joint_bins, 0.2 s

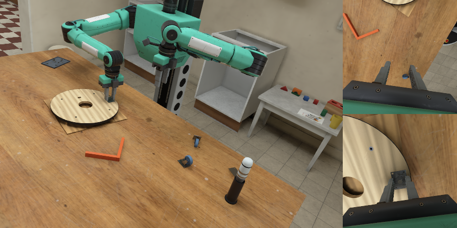R joints 79 8 -89 97 -101 92 9, 494 80 48, -1 -1 -100, -98 19 0, 26. L joints 119 69 -100 112 -74 101 -36, 493 379 272, 0 0 -100, -99 -17 0, 45. Torso joints 532. Base. Camera 1305 999 752, -71 -47 -52, -63 75 19

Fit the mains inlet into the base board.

131 129 130 130 131 131 128 61 126 126 129 132 129 125 132 104 128 128 128 128
